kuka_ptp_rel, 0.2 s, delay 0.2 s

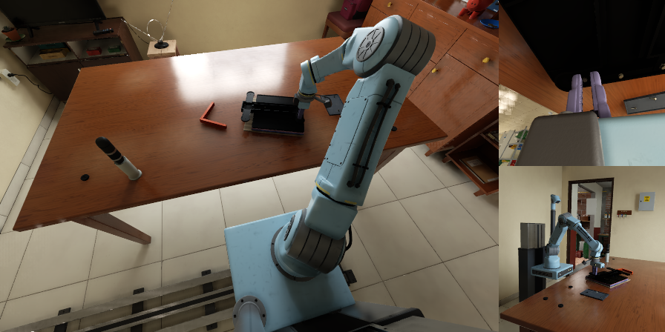R joints 40 42 28 96 -40 58 -85, 558 -195 64, -3 1 -100, 93 -37 -3, 12. Torso joints 415. Base. Camera 7 168 628, 52 -13 -84, -24 -97 0

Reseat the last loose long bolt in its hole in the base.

; hold
